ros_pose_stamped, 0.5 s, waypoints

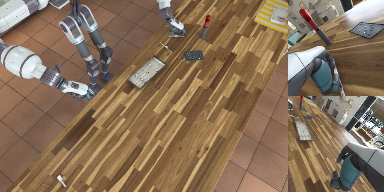R 558 -581 283, 0 0 -100, 86 51 0, 17, tips 25 32 133, 26 85 135, 9 55 93. L 624 432 1, 0 0 -100, -82 -57 0, 17, tips 24 -32 133, 25 -84 135, 9 -54 93. Base. Camera 1247 -948 1469, -29 42 -86, 82 57 0
right_pose: {position: {x: 0.5581, y: -0.5812, z: 0.2835}, orientation: {x: 0.497, y: 0.868, z: 0.001, w: 0.002}}
right_gripper: {position: 0.0173}
right_thumb: {thumb_x: 0.0245, thumb_y: 0.0320, thumb_z: 0.1330}
right_index: {index_x: 0.0258, index_y: 0.0846, index_z: 0.1348}
right_middle: {middle_x: 0.0087, middle_y: 0.0548, middle_z: 0.0926}
left_pose: {position: {x: 0.6244, y: 0.4320, z: 0.0008}, orientation: {x: 0.885, y: -0.466, z: -0.001, w: 0.001}}
left_gripper: {position: 0.0167}
left_thumb: {thumb_x: 0.0243, thumb_y: -0.0321, thumb_z: 0.1331}
left_index: {index_x: 0.0254, index_y: -0.0842, index_z: 0.1355}
left_middle: {middle_x: 0.0086, middle_y: -0.0542, middle_z: 0.0929}
base: {forward: 0.0000, left: 0.0000, turn_left: 0.000}

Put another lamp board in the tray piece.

right_pose: {position: {x: 0.5581, y: -0.5812, z: 0.2833}, orientation: {x: 0.497, y: 0.868, z: 0.001, w: 0.002}}
right_thumb: {thumb_x: 0.0245, thumb_y: 0.0318, thumb_z: 0.1330}
right_index: {index_x: 0.0258, index_y: 0.0848, index_z: 0.1349}
right_middle: {middle_x: 0.0088, middle_y: 0.0539, middle_z: 0.0929}
left_pose: {position: {x: 0.6244, y: 0.4320, z: -0.0019}, orientation: {x: 0.885, y: -0.466, z: 0.000, w: 0.001}}
left_gripper: {position: 0.0152}
left_thumb: {thumb_x: 0.0244, thumb_y: -0.0341, thumb_z: 0.1331}
left_index: {index_x: 0.0255, index_y: -0.0821, index_z: 0.1350}
left_middle: {middle_x: 0.0086, middle_y: -0.0548, middle_z: 0.0928}
